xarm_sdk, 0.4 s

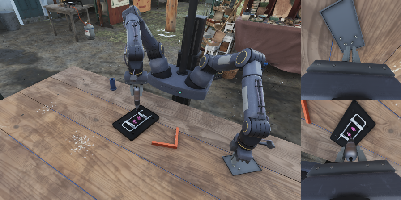R 518 -74 956, -1 0 -100, 52 -86 0, 34. L 556 469 806, -2 -1 -100, 97 23 -2, 7. Base. Camera 1104 316 1474, -69 -36 -63, -48 88 2
right.set_servo_cartesian([518.0, -74.3, 956.5, -180.0, 0.5, 31.0])
right.set_gripper_position(266)
left.set_servo_cartesian([556.4, 468.7, 806.3, -178.6, 0.4, 103.1])
left.set_gripper_position(56)
base.move(0.0, 0.0, 0.0)

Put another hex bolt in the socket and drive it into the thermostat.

right.set_servo_cartesian([518.0, -74.3, 957.5, -180.0, 0.5, 31.0])
right.set_gripper_position(0)
left.set_servo_cartesian([558.3, 472.3, 787.2, -179.8, 0.0, 101.6])
left.set_gripper_position(67)
base.move(0.0, 0.2, 0.0)
